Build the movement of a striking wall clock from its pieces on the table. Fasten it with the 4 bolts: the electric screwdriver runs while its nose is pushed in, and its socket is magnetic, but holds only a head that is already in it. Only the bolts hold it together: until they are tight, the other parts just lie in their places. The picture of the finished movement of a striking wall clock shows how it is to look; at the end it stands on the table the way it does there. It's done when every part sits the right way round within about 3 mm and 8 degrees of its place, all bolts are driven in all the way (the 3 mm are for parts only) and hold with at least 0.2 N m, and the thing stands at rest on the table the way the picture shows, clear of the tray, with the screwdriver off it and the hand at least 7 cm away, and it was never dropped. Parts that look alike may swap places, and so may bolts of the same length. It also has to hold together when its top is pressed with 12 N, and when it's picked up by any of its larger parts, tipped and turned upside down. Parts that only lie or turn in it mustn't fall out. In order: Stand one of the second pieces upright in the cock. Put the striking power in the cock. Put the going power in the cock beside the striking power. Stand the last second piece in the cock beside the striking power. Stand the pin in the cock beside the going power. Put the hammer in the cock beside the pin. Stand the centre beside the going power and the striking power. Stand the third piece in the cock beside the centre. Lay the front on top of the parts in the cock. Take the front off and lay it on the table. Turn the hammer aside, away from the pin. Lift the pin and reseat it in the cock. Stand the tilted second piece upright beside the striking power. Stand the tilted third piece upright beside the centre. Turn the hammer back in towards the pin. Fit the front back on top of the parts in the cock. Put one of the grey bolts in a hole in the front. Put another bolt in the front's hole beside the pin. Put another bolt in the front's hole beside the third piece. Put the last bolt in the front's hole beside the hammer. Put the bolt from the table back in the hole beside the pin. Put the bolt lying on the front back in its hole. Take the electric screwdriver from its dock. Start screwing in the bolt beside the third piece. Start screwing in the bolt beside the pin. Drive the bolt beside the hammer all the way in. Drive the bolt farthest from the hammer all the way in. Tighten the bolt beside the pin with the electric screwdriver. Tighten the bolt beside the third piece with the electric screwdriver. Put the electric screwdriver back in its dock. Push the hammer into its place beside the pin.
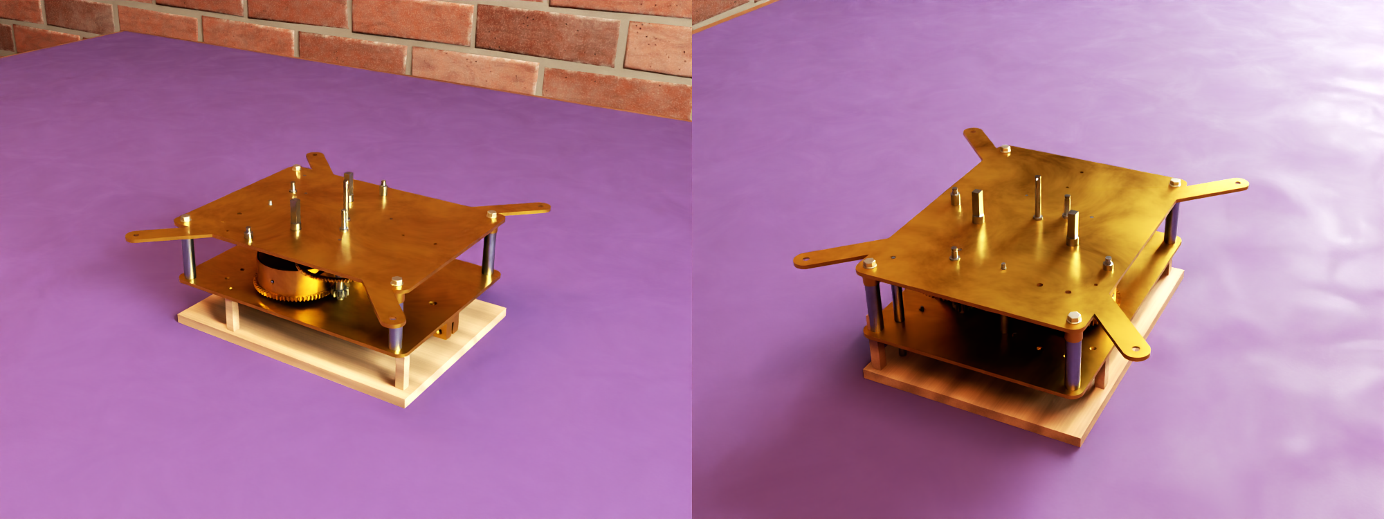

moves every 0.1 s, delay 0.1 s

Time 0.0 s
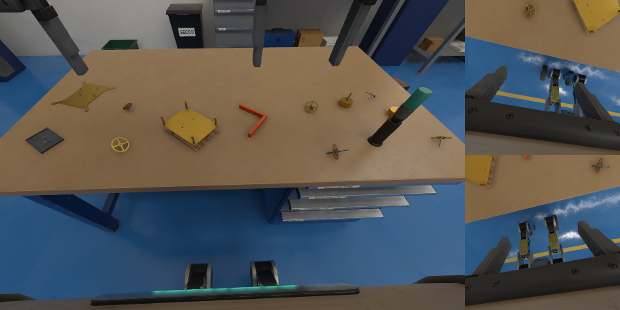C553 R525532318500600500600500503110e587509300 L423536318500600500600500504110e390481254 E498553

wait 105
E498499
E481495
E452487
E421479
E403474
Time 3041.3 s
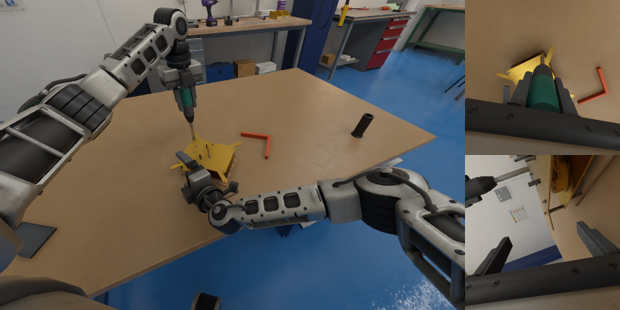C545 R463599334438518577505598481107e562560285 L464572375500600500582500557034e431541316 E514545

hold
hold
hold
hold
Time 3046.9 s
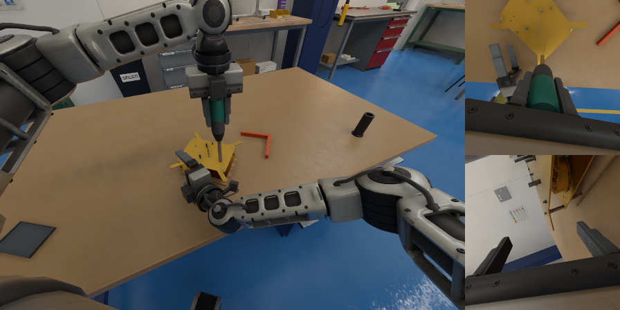C545 R463599334439518577505598481107e562559285 L491564339500600499597500525034e425524314 E514545

hold
hold
hold
hold
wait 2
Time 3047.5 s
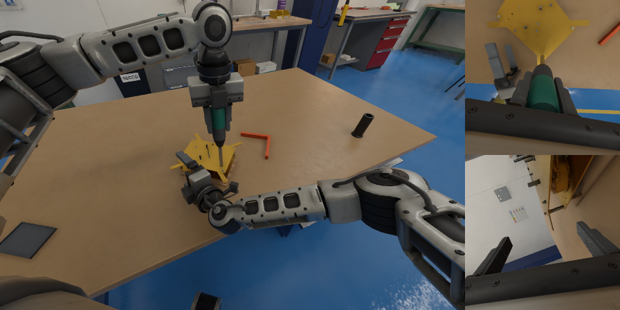C545 R463599333438518577505598481107e562560285 L491567339500600499597500525034e425525314 E514545

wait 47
L500499500
hold
hold
hold
hold
hold
hold
hold
hold
hold
hold
hold
hold
L502500497
L505502494
L504503495
L502504499
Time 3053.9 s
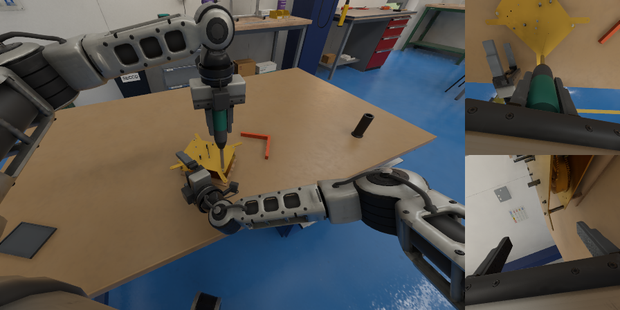C545 R463599333438518577505598481107e562560285 L493568337500600499597500525034e425525314 E514545

hold
hold
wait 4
L500500499
L500501499500500501500
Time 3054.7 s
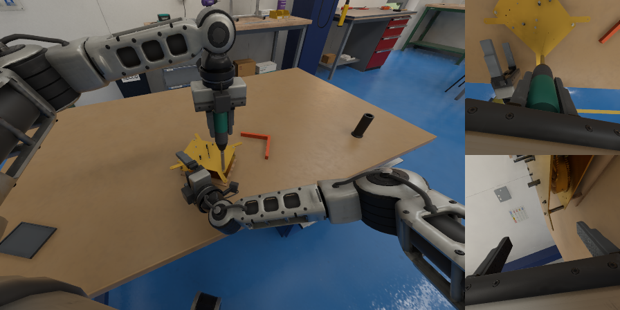C545 R463599333438518577505598481107e562560285 L493569337500600499597500525034e425526314 E514545

L500501500
L500501500
L500501499
L500501499501500500500
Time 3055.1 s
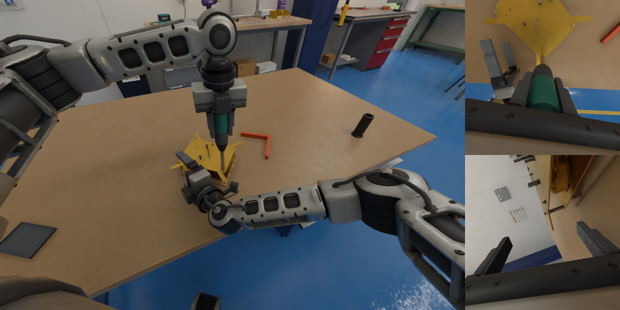C545 R463599333438518577505598481107e562560285 L493570337499600499597501525034e426526315 E514545

hold
hold
hold
hold
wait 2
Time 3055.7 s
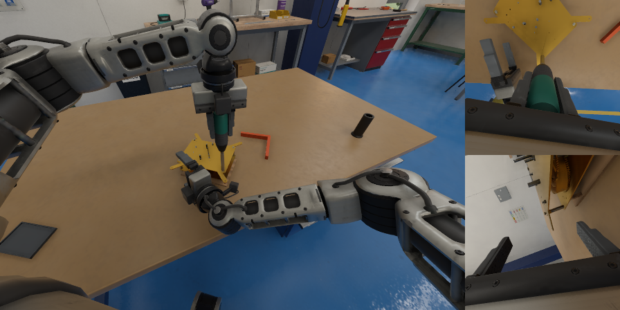C545 R463599334438518577505598481107e562560285 L493570337499600500597501525034e426526315 E514545

L500502500500497500500
L500502500500493500500
L500502500500490500500
L500501501500489500500
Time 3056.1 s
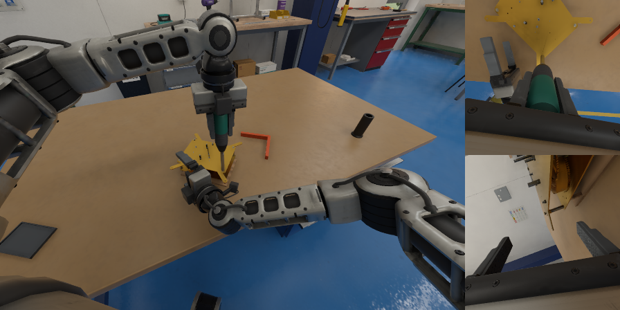C545 R463599334438518577505598481107e562560285 L493570337499600499596501530034e426526315 E514545

L500501501501488500500
L500502500501488500500
L499502500501488500500
L499500500500488500500
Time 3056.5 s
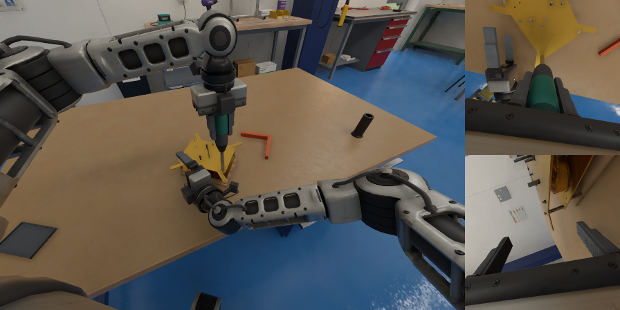C545 R463599334438518577505598481107e562560285 L493570337499600499589501546034e426527315 E514545

L499501501500488500500
L500500500500489500500
L500500500501489500500
L500500500501489501500
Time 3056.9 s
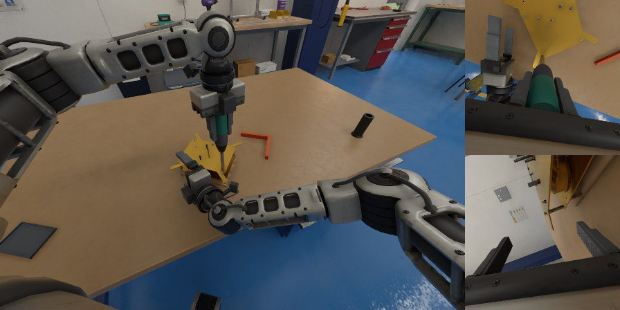C545 R463599334438518577505598481107e562560285 L493570337500600499579500561034e425527314 E514545

L500500501500488500500e500497500
L500500501500488500500
L500500500500489500500
L500501500501489500500
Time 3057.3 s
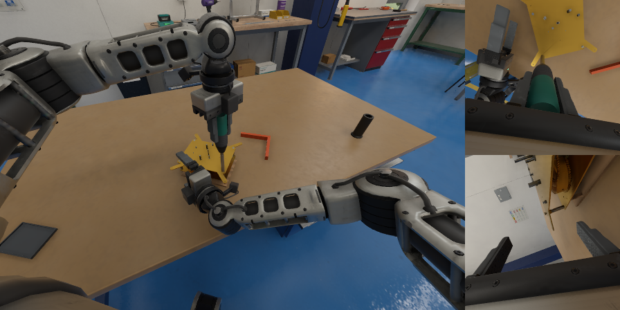C545 R463600334438518577505598481107e562560285 L493571337500600499567501574034e425527314 E514545

L500501500501488500500
L500501501500488500500
L500501501500489500500
L500501500500489500500
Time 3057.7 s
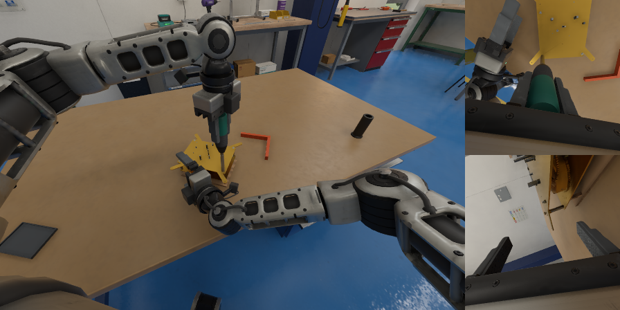C545 R463600334438518577505598481107e562560285 L493571337500600499553501585034e425527314 E514545

L500501500501489500500
L500501500501489500500
L500501500500489500500
L500501500500489500500
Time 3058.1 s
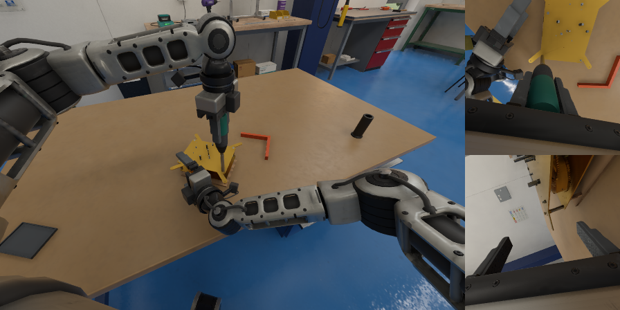C545 R463600334438518577505598481107e562560285 L493571337500600500538500592034e425527314 E514545

L500501500500492500500
L501501500500496500500
hold
hold
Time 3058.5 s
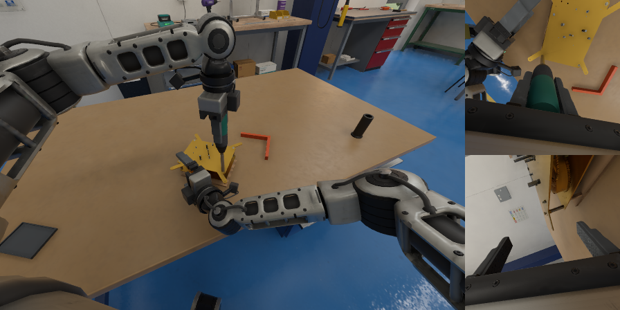C545 R463600334438518577505598481107e562560285 L493571337500600499527500596034e425527314 E514545

L500501500
hold
hold
hold
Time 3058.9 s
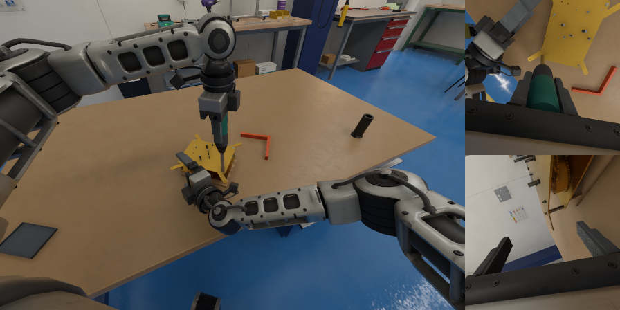C545 R463600334438518577505598481107e562560285 L493571337500600499526501596034e425527314 E514545

hold
hold
hold
hold
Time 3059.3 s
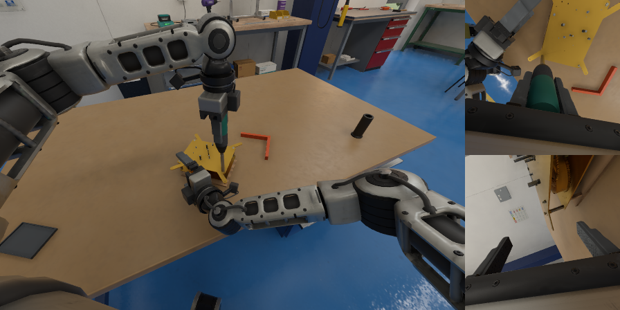C545 R463600334438518577505598481107e562560285 L493571337500600499526501596034e425527314 E514545

hold
hold
hold
hold
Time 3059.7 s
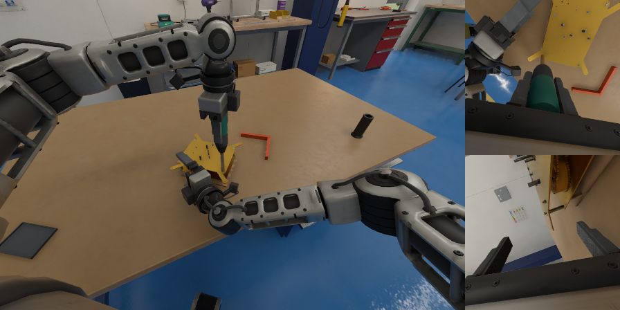C545 R463600334438518577505598481107e562560285 L493571337500600500526500596034e425527314 E514545

hold
hold
hold
hold
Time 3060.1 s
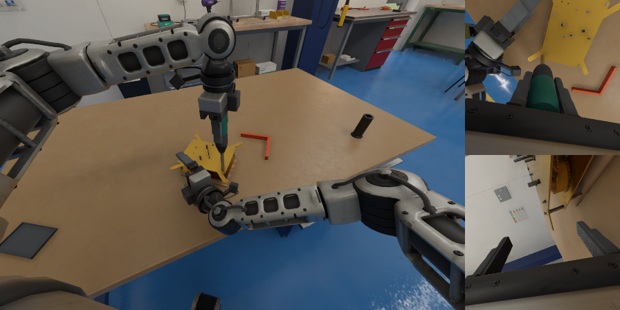C545 R463600334438518577505598481107e562560285 L493571337500600500526500596034e425527314 E514545

hold
hold
hold
hold
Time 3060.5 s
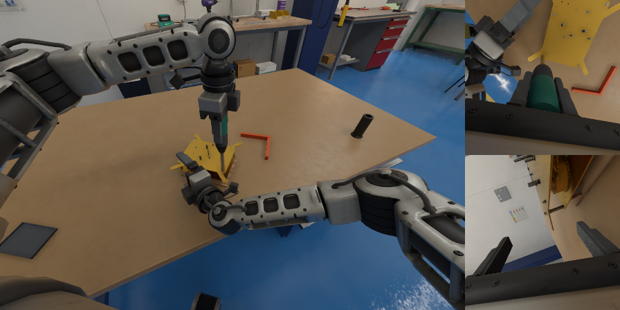C545 R463600334438518577505598481107e562560285 L493571337500600499526500596034e425527314 E514545

hold
hold
hold
hold
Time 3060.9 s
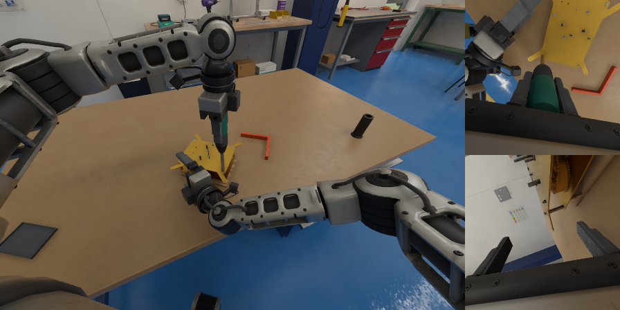C545 R463600334438518577505598481107e562560285 L493571337500600499526500596034e425527314 E514545

hold
hold
hold
hold
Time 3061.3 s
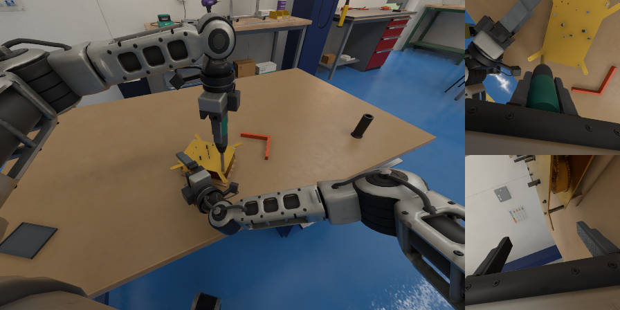C545 R463600334438518577505598481107e562560285 L493571337500600499526500596034e425527314 E514545

hold
hold
hold
hold
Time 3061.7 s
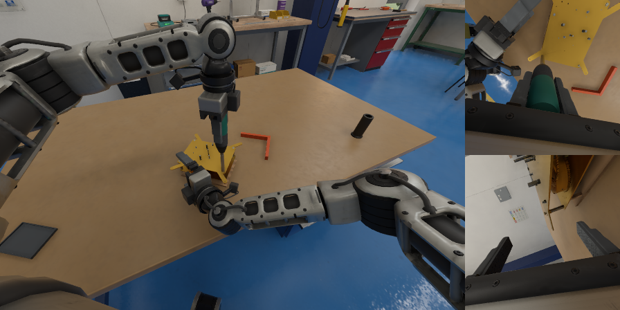C545 R463600334438518577505598481107e562560285 L493571337500600499526500596034e425527314 E514545

hold
hold
hold
hold
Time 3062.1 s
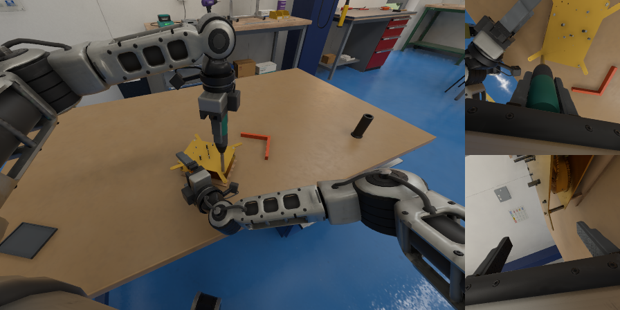C545 R463600334438518577505598481107e562560285 L493571337500600499526500596034e425527314 E514545

hold
hold
hold
hold
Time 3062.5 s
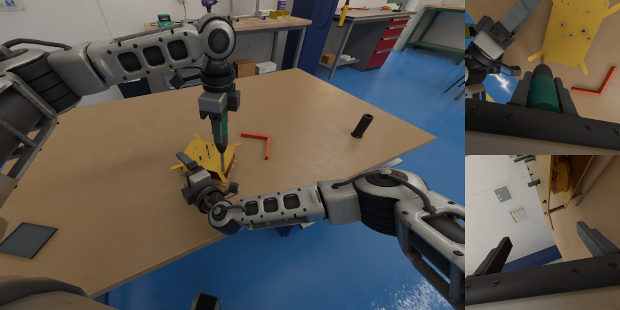C545 R463600334438518577505598481107e562560285 L493571337500600499526501596034e425527314 E514545

hold
hold
hold
hold
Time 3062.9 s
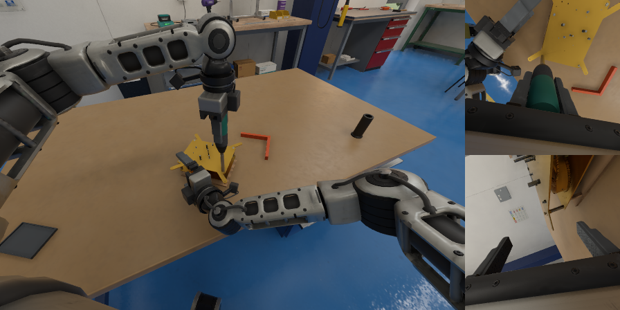C545 R463600334438518577505598481107e562560285 L493571337500600499526500596034e425527314 E514545

hold
hold
hold
hold
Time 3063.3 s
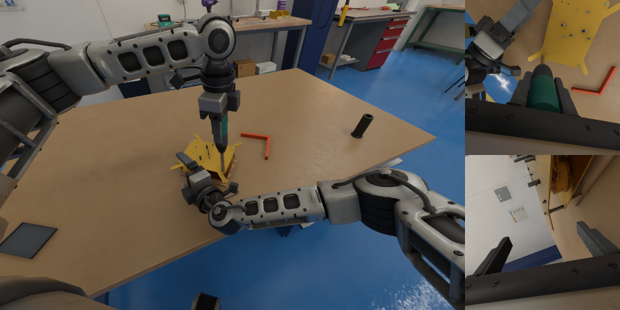C545 R463600334438518577505598481107e562560285 L493571337500600499526500596034e425527314 E514545

hold
hold
hold
hold
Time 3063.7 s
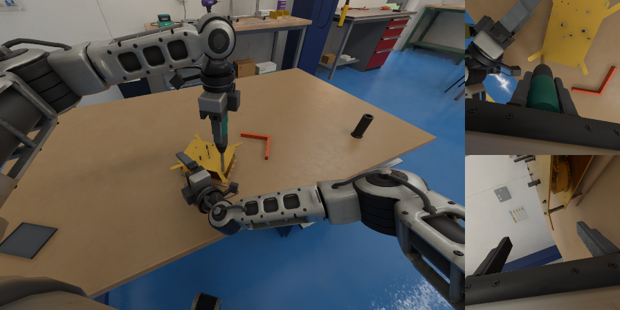C545 R463600334438518577505598481107e562560285 L493571337500600499526500596034e425527314 E514545

hold
hold
L500503500
L500504500
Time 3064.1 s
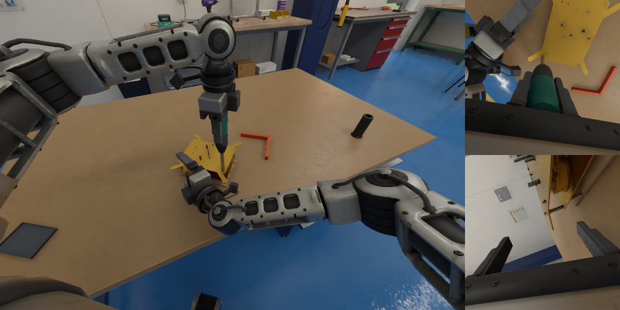C545 R463600334438518577505598481107e562560285 L493571337500600499526500596034e425527314 E514545

L500505500
L500505500
L500505500
L500506500
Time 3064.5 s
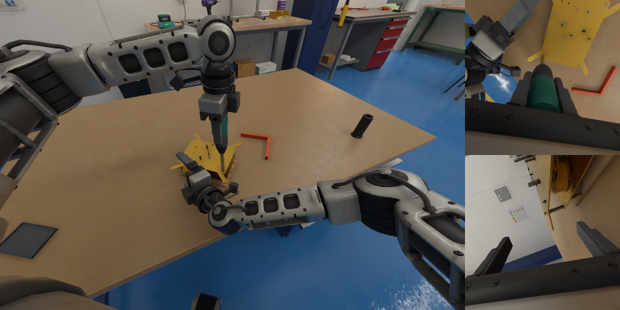C545 R463600334438518577505598481107e562560285 L493572337500600500526500596034e425527315 E514545

hold
L500506500
hold
L500507500
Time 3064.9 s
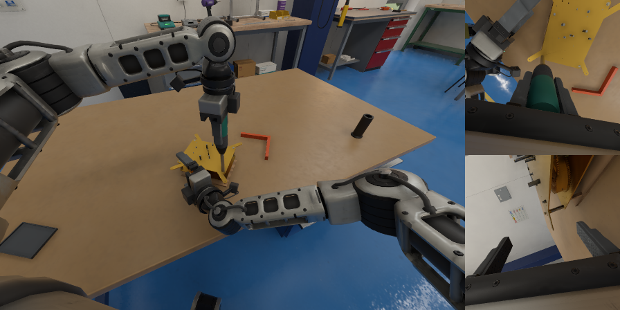C545 R463600334438518577505598481107e562560285 L493572337500600500526500596034e425528315 E514545

hold
hold
L500507500
hold
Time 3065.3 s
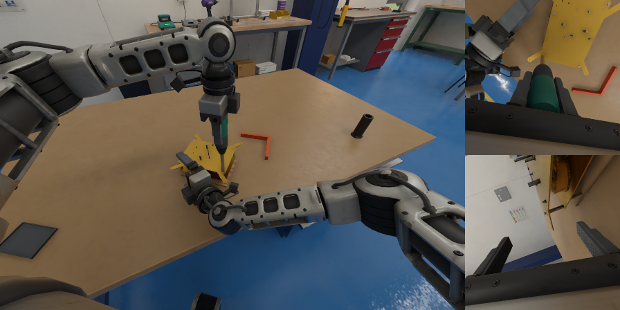C545 R463600334438518577505598481107e562560285 L493572337500600500526500596034e425528315 E514545

L500507500
hold
L500507500
hold
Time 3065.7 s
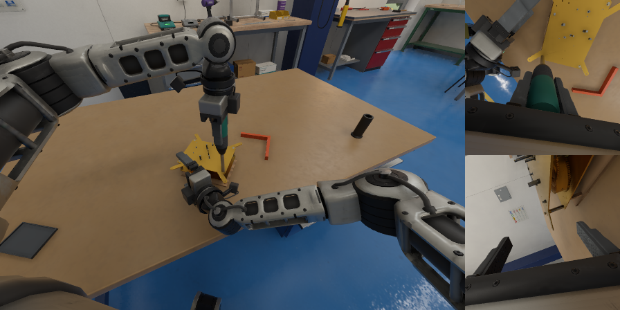C545 R463600334438518577505598481107e562560285 L493572337500600500526500596034e425528315 E514545

L500508500
hold
L500507500
hold
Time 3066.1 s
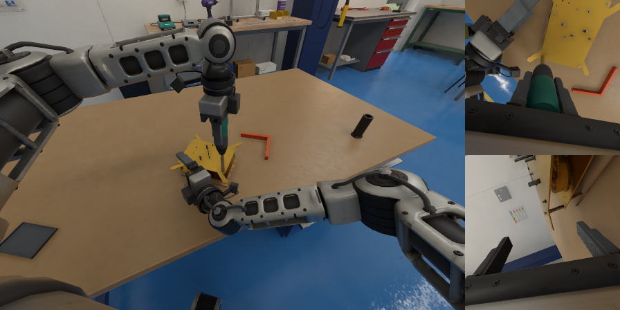C545 R463600334438518577505598481107e562560285 L493573337500600500526500596034e425528315 E514545

L500507500
hold
L500507500
hold
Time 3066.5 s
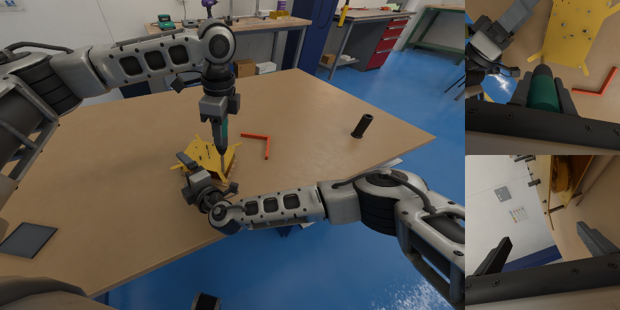C545 R463600334438518577505598481107e562560285 L493573337500600500526500596034e425528315 E514545

L500507500
L500508500
hold
hold
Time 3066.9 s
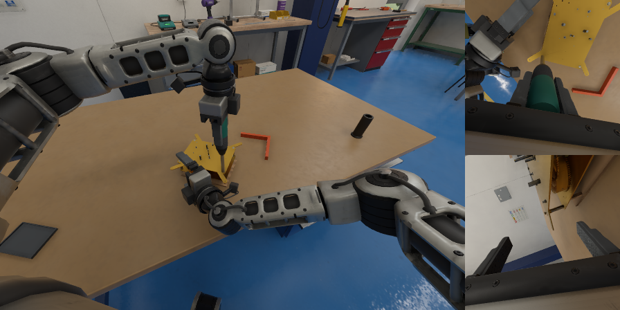C545 R463600334438518577505598481107e562560285 L493573337500600500526500597034e425528315 E514545

L500507500
hold
hold
hold
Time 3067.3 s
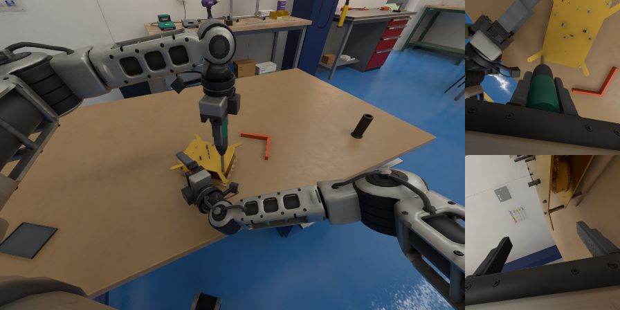C545 R463600334438518577505598481107e562560285 L493573337500600500526500597034e425528315 E514545

hold
Le512557499
hold
hold
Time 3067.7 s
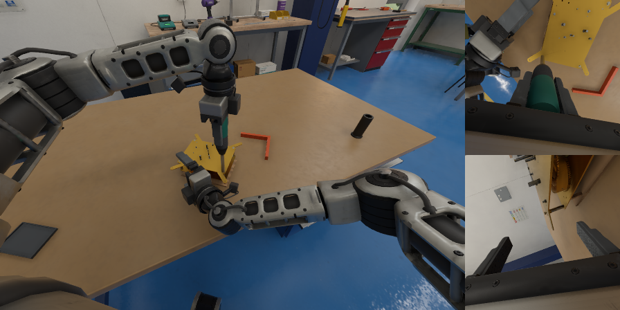C545 R463600334438518577505598481107e562560285 L493573337499600500527500596034e427534315 E514545

hold
hold
hold
hold
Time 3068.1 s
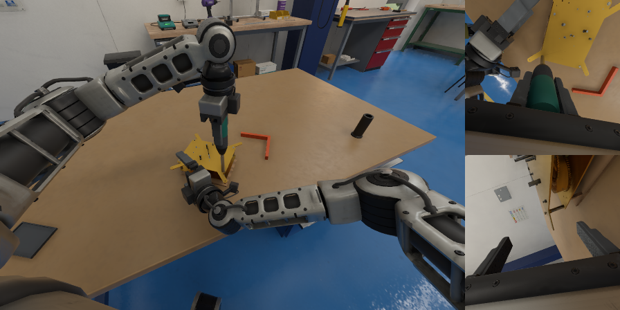C545 R463600334438518577505598481107e562560285 L493572337500600500526500596034e428541315 E514545

hold
hold
hold
hold
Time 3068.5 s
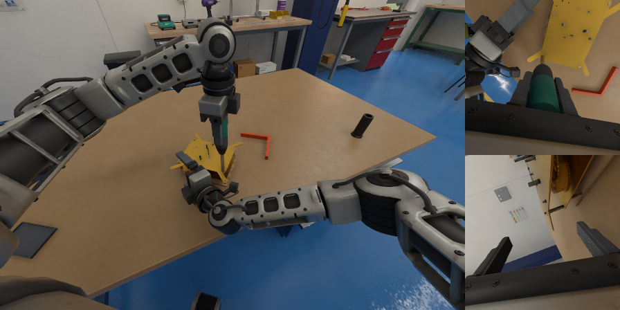C545 R463600334438518577505598481107e562560285 L493572337500600500526500596034e428541315 E514545

hold
hold
hold
hold
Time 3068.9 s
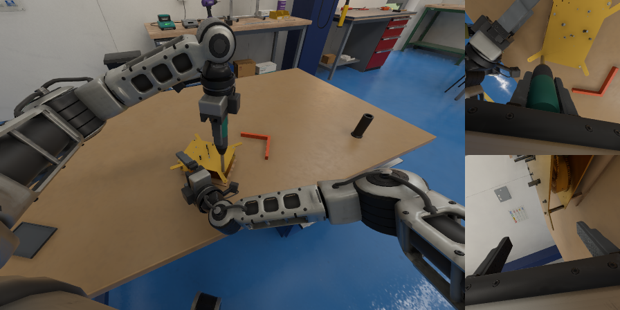C545 R463600334438518577505598481107e562560285 L493572337500600500526500596034e428541315 E514545

hold
hold
hold
hold
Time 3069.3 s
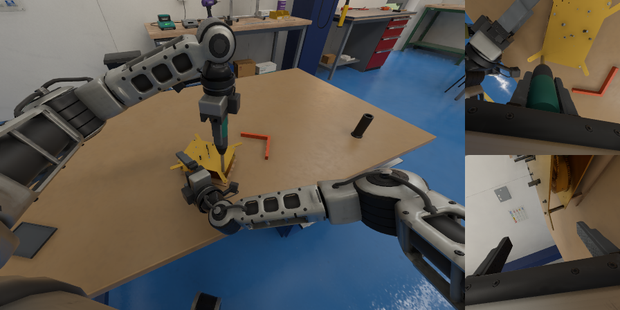C545 R463600334438518577505598481107e562560285 L493572337500600500526500596034e428541315 E514545

hold
hold
hold
hold
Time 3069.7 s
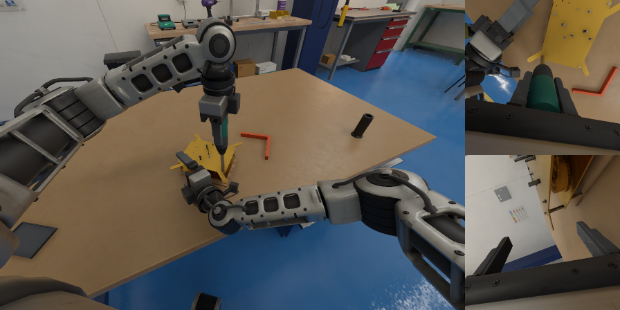C545 R463600334438518577505598481107e562560285 L493572337500600500526500596034e428541315 E514545

hold
hold
hold
hold
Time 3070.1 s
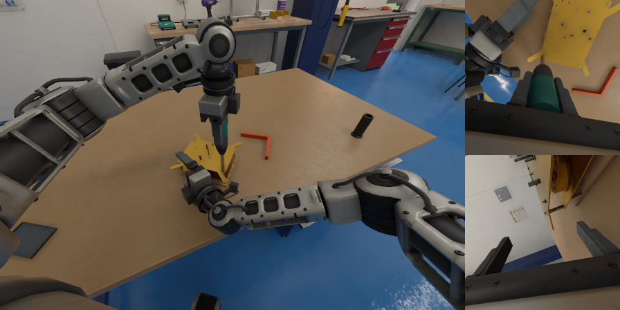C545 R463600334438518577505598481107e562560285 L493572337500600500526500596034e428541315 E514545

hold
hold
hold
hold
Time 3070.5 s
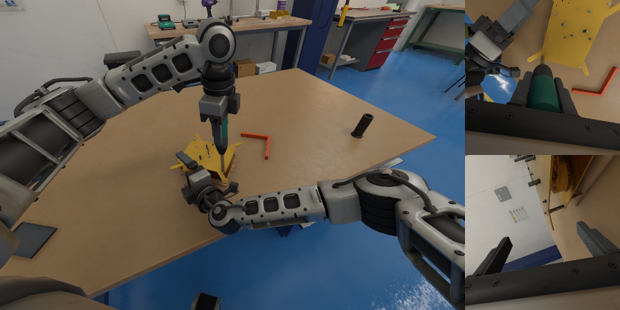C545 R463600334438518577505598481107e562560285 L493572337500600500526500596034e428541315 E514545

hold
hold
hold
hold
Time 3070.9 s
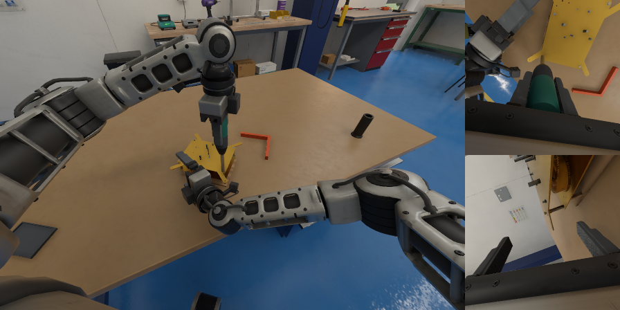C545 R463600334438518577505598481107e562560285 L493572337500600500526500596034e428541315 E514545

hold
hold
hold
hold
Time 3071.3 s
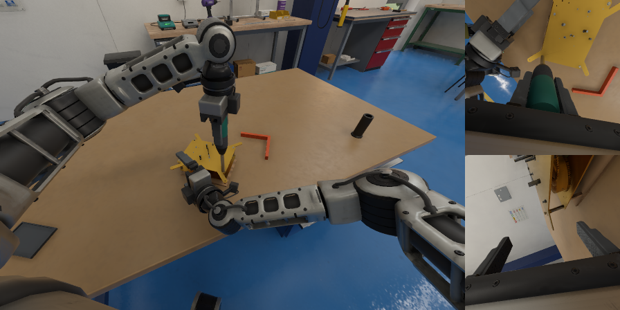C545 R463600334438518577505598481107e562560285 L493572337500600500526500596034e428541315 E514545

hold
hold
hold
hold
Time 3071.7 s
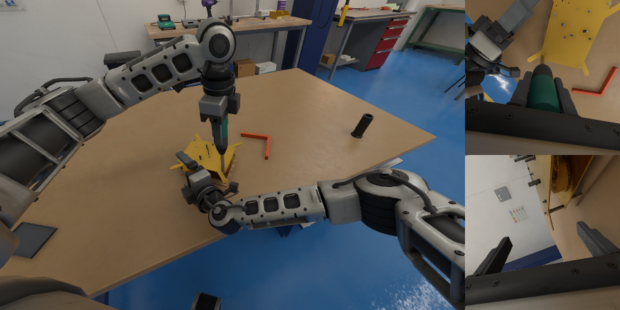C545 R463600334438518577505598481107e562560285 L493572337500600500526500596034e428541315 E514545

hold
hold
hold
hold
